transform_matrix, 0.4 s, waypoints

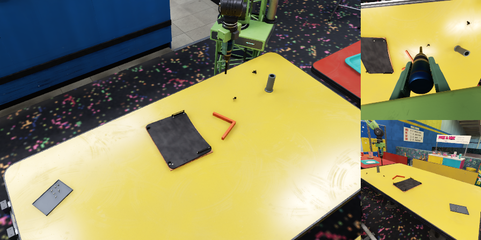R 621 122 1080, -1 0 -100, -92 39 1, 36. Base. Camera 1854 472 1971, -61 -31 -73, -42 91 -3
matrix: -0.386 -0.922 -0.009 0.621 -0.922 0.386 -0.001 0.122 0.005 0.008 -1.000 1.080; gripper: 0.036
base: 0.000 0.000 0.000

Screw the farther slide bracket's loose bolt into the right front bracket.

matrix: 0.048 -0.998 -0.027 0.762 -0.999 -0.048 -0.010 0.128 0.009 0.028 -1.000 1.050; gripper: 0.000
